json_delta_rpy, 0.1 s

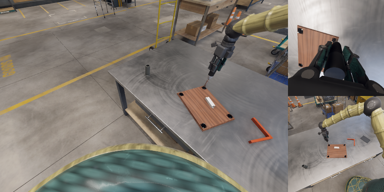R 837 -323 193, -4 0 -100, 48 -88 -2, 34. Camera 126 13 662, 63 12 -77, 19 -98 0

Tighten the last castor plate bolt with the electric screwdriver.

{"arm": {"grip": 0.00}}
